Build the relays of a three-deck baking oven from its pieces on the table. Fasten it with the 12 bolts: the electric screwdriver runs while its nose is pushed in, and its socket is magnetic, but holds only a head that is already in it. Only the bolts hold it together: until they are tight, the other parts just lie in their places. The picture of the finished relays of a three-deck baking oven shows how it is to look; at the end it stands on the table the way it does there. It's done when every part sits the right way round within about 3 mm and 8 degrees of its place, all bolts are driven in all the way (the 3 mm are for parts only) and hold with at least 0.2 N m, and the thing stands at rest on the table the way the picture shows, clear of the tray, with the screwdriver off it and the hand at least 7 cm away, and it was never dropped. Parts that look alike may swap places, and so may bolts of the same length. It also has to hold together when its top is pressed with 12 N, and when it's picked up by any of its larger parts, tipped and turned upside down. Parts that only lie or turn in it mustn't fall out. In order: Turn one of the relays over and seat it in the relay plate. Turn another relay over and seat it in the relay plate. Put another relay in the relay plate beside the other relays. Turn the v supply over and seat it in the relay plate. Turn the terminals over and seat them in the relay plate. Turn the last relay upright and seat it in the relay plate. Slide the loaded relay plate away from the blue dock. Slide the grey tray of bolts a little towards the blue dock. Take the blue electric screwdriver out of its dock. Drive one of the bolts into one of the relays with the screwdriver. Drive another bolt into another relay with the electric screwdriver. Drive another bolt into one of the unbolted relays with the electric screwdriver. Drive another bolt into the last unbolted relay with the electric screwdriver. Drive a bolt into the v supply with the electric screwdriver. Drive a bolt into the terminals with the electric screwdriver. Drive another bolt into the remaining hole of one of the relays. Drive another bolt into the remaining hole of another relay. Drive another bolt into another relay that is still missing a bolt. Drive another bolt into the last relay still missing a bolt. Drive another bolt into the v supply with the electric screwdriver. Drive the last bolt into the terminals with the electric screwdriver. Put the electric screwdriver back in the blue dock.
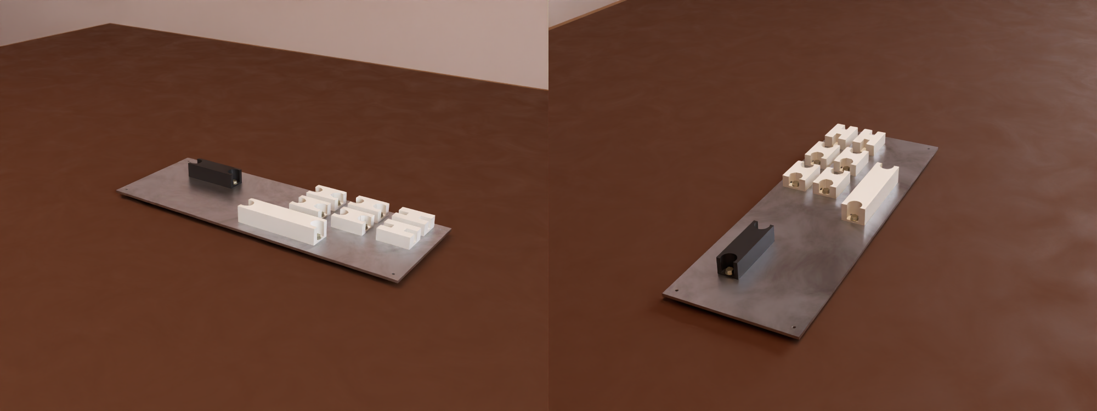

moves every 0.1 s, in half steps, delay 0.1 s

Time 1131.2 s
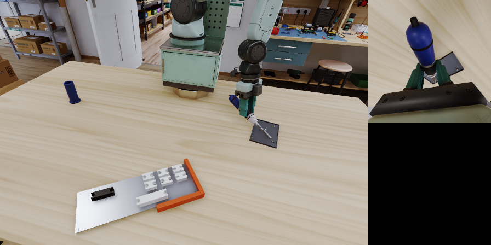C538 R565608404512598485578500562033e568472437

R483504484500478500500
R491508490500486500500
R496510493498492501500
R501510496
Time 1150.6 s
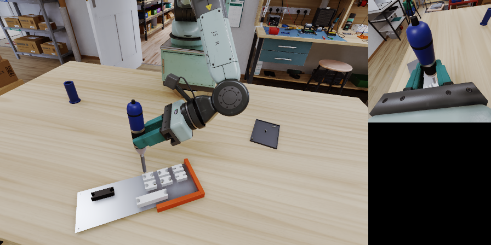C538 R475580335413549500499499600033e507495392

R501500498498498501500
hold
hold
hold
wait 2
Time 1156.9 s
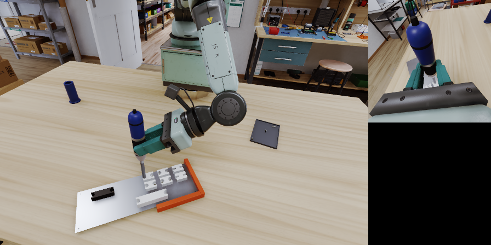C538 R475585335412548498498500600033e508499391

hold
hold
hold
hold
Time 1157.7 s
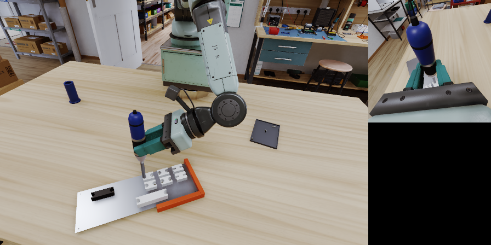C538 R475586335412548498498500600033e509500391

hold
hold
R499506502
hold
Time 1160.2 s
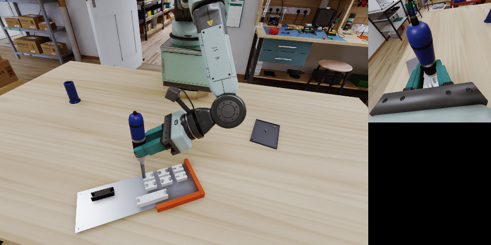C538 R475586335412547498498500600033e509500391

R500508500
R500508500
R500508500
R500508500
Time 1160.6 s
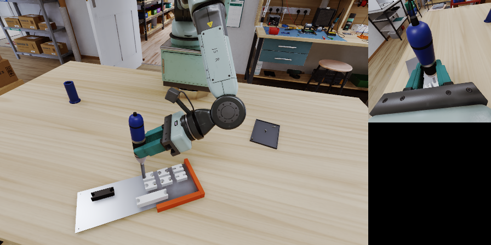C538 R475587335412547498498500600033e509501390

hold
hold
hold
R498508501
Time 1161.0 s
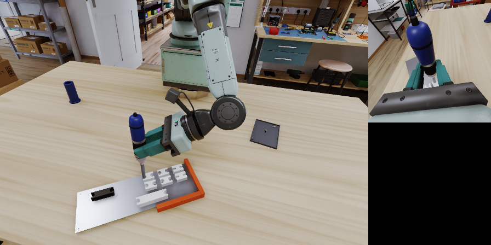C538 R475587335412547498498500600033e509501390

hold
hold
hold
R500506500
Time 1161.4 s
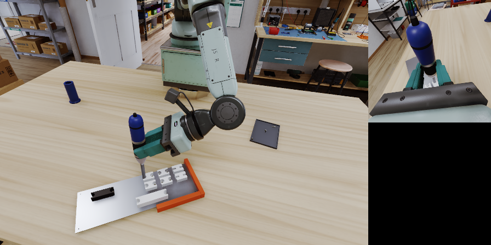C538 R475587335412548498498500600033e509501390

hold
hold
hold
R500506500
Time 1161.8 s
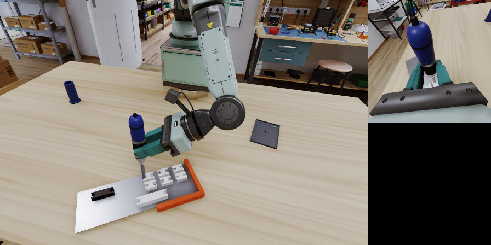C538 R475587335412548498498500600033e509501390

hold
R500508500
hold
hold
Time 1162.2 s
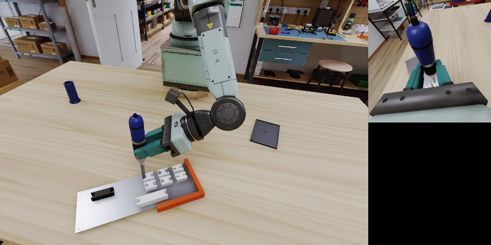C538 R475588335412548498498500600033e509501390

R500506500
hold
hold
hold
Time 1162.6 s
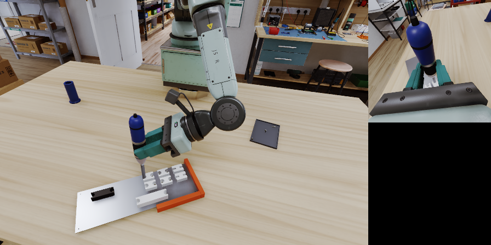C538 R475588335412548498498500600033e509502390

R500508500
hold
hold
hold
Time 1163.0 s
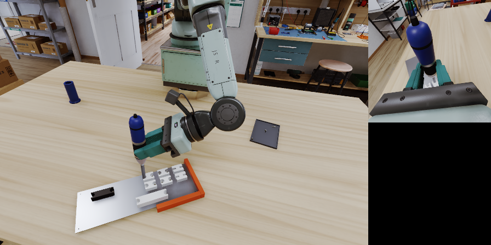C538 R475588335412548498498500600033e509502390

hold
hold
hold
hold
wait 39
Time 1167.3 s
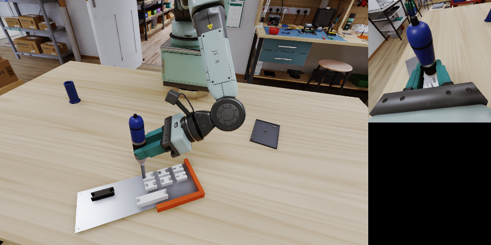C538 R475588335412548499498500600033e509502390

hold
hold
hold
hold
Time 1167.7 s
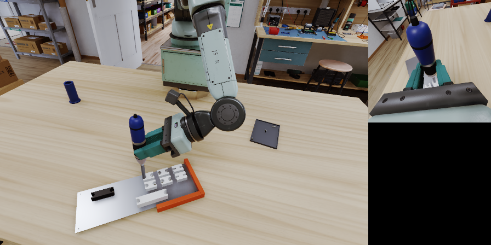C538 R475588335412548499498500600033e509502390

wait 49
R496502501499500496500
R491496498500500492500
R480496493506500482500
R470502489509500473500
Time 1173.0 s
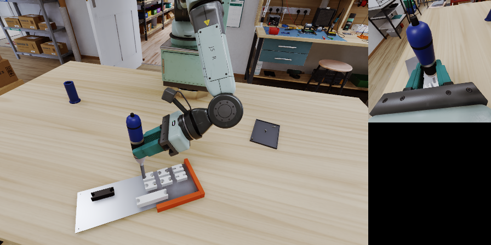C538 R474587335414551499498499600033e507500391

R463504487510500468500
R465506485510498468500
R465510485512498468500
R465510485511500470500
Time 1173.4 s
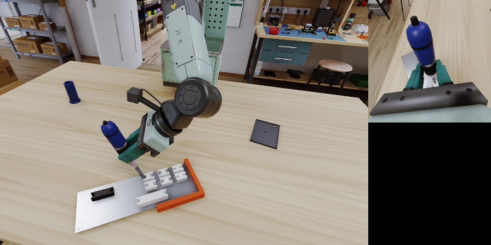C538 R466589332430571505497490599033e495497392

R470506487508500475500
R475500490506500482500
R477486492503500489500
R477468492500502494500
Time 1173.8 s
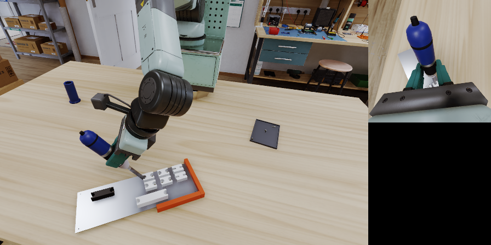C538 R460590329444582510494484598033e485500393

R498470507498512494500e484490509
R526486526499524490500
R545502538499530488500
R553504542497534488500
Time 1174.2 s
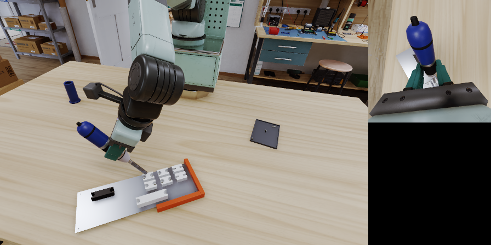C538 R462586332451586516505485599033e481498395

R558506547497536488500
R560508548497536488500
R563508549495534489500
R565506551493534489500
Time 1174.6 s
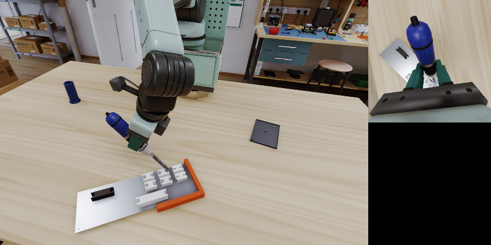C538 R474588342464590524529486595033e481494397

R568508552493536489500
R570508554493536489500
R573508555493534489500
R573508557493534489500
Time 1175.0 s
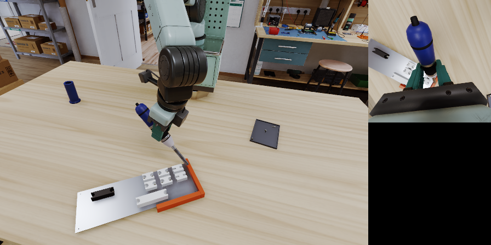C538 R489590354478594526552489585033e481487400

R574508561492536492500e501466518
R574506561490534492500
R579506564490534492500
R583508563490534492500
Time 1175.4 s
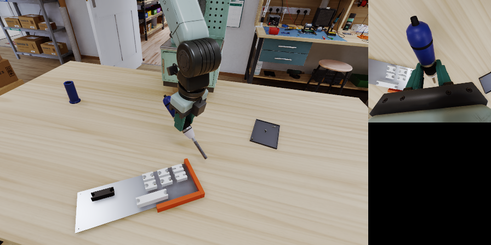C538 R505592367490597523572491569033e482479404

R583510563490534494500
R584510565490534494500
R584508565489534497500
R584506565489532497500
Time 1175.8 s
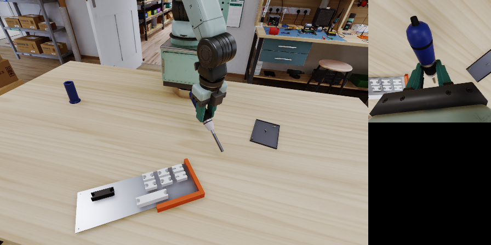C538 R523595381500599516587493549033e490471407

R585508562489532499500
R582510561489532499500
R582510561489530499500
R584508560489530499500
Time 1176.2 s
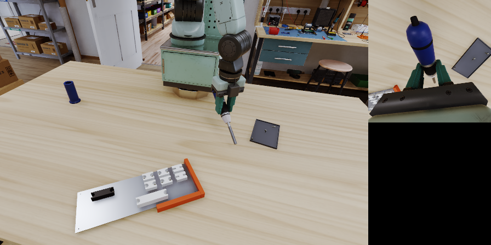C538 R541597395504600506596495527033e510465411

R584506558490532501500
R583506556490532503500
R587508553490530503500
R589510553490530503500
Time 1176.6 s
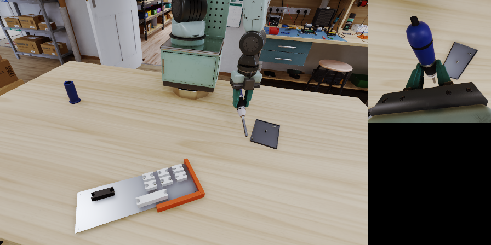C538 R560599408503600497600497503033e538462421

R591510552488530503500
R593510552488530503500
R593510547491530505500
R589512545491530505500
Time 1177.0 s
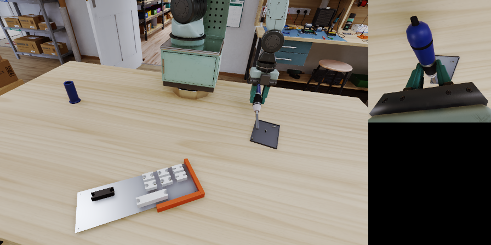C538 R580602419499599488598499479033e563465441

R572518537493526504500
R552526525495518503500
R528520513496510501500
hold
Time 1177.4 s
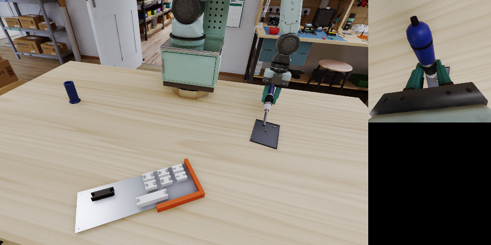C538 R594607426493599484593500463033e577472456

R502498499
hold
hold
hold
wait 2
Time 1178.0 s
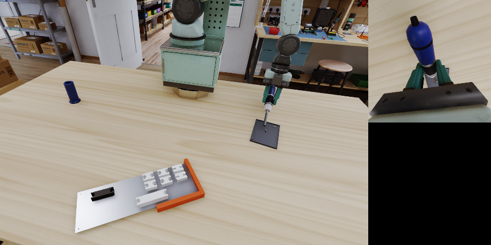C538 R595607426494598484593500462033e578473457

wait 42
R502498499
R511504495500502500500
R518508489
R512510491500502500500
R503510495
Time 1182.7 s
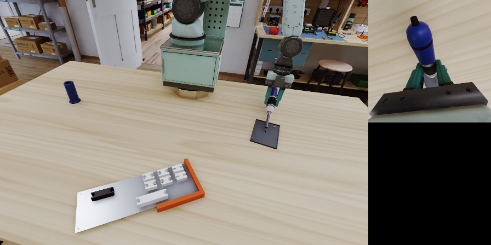C538 R597609424493598484592500461033e579475456

R501510496
R499508496
R498504499
R498502501
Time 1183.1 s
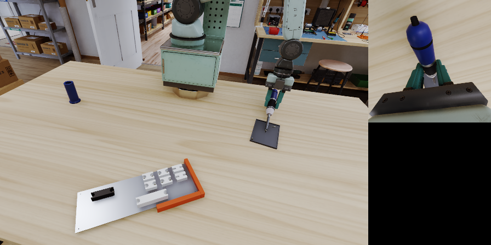C538 R597611423493598483592500461033e581477456

R498502499
R497502497
R497502497
R499502496
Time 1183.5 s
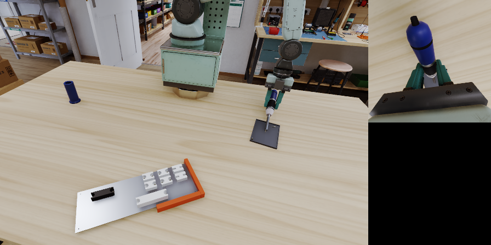C538 R597611423493598482592500461033e581477456

R498500494
R497500490
R497502488
R497502488
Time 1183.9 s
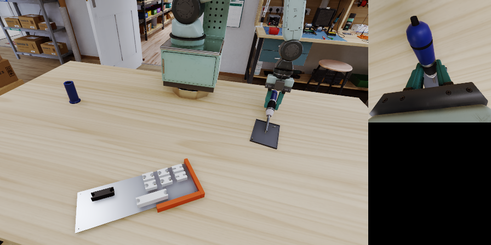C538 R596611421493598482592500461033e580477455

R497502490
R497502488
R499500488
R499500488
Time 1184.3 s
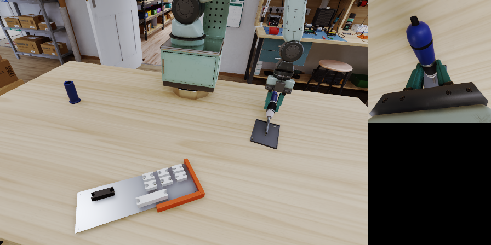C538 R595611418493598482592500461033e580478453

R499500488
R497502490
R497502490
R497500490
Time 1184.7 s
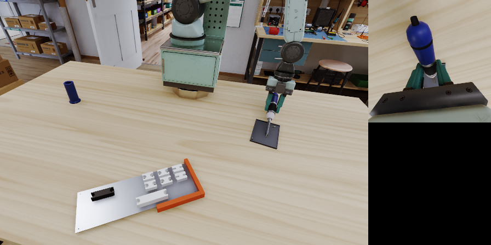C538 R595611416493598482592500461033e579478451

R497500488
R499502488
R499502490
R497502490
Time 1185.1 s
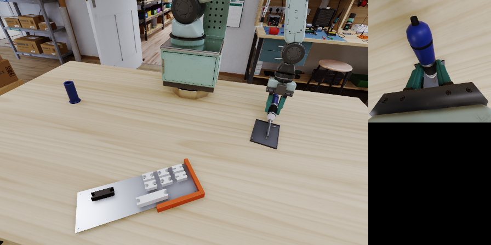C538 R595611413493598482592500461033e579478449

R497500488
R497500488
R497500488
R497500488
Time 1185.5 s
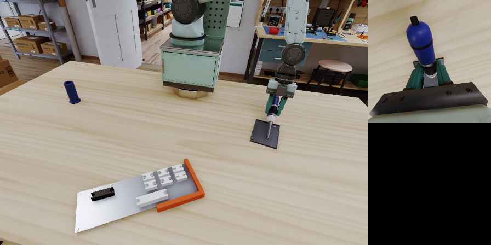C538 R594611410493598482592500461033e578478446

R499502488
R499502488
R497502490
R497502490
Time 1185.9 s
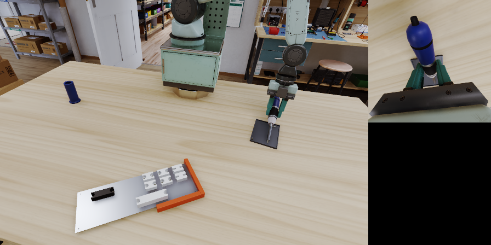C538 R594611407493598482592500461033e577479445

R497502488
R497500488
R494500493504496499500
R489500499504492499500
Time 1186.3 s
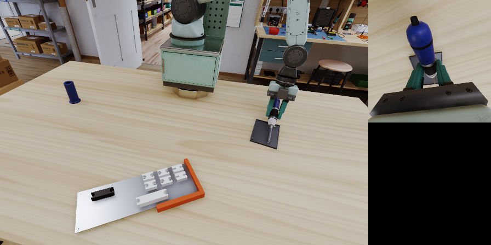C538 R593611405493598482592500461033e576479443

R480502503504486499500
R475502507504480499500
R471502508502476499500
R471502506502474499500
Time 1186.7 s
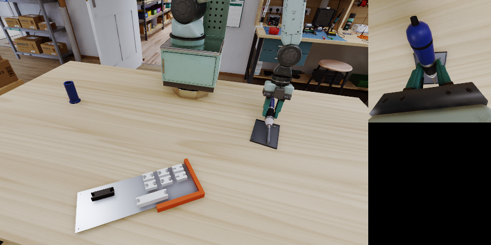C538 R589611406495598482596500473033e575477441

R470502504504476499500
R470502504504476501500
R470502504504476501500
R472502503504476501500
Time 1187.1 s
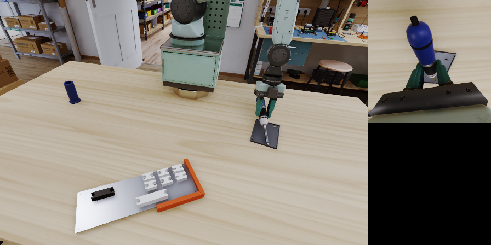C538 R583611407498598481599500490033e573475440

R471502501504476501500
R474502503504474501500
R473500501504474501500
R473500499504476501500
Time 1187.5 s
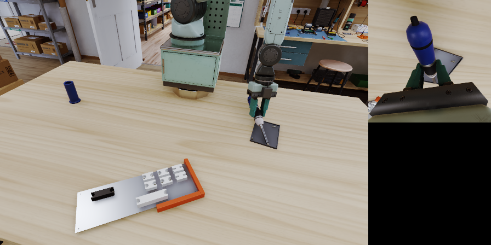C538 R577611407502598481599500512033e571474438

R474500495504476501500
R476502494504476501500
R475502492502476501500e486500479
R477502492502476501500
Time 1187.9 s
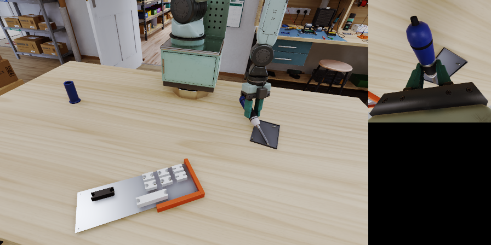C538 R571611405506598482595500530033e568474435

R477502490502476501500
R477500490504476501500
R478502487503474503500
R480502487502476501500
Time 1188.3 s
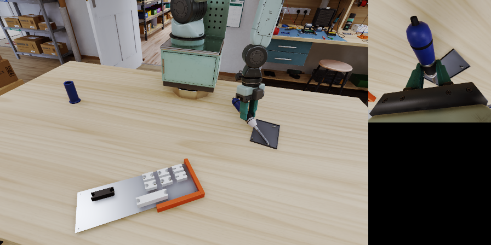C538 R566611402509598483588500547033e565474431

R481502484502476501500
R483502482503476503500e473502470
R485502481503476503500
R486502485502478501500
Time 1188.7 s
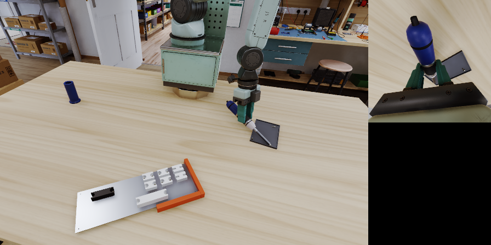C538 R563611398512598485577501563033e561474427

R493502488502486501500
R502502491503494503500
R505500495
R505502497
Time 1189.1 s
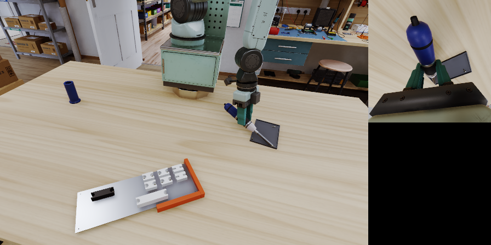C538 R562611395513598486571500570033e557474423

R505502497
R503502497
hold
R503502497
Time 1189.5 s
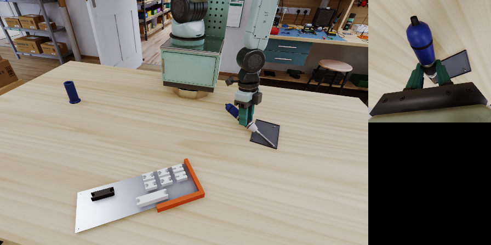C538 R563611395513598487571500571033e555473422

hold
R503502497
R505502497
R505502497
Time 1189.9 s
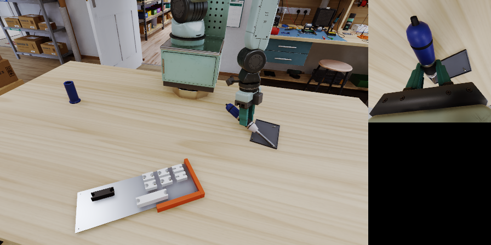C538 R563611394512598487571500571033e555473421

R505502495
R505502495
R505502495
R507502494
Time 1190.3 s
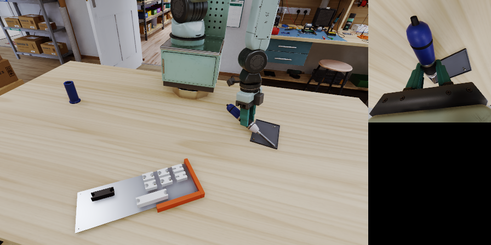C538 R564611394512598487571500571033e554473420

hold
hold
hold
hold
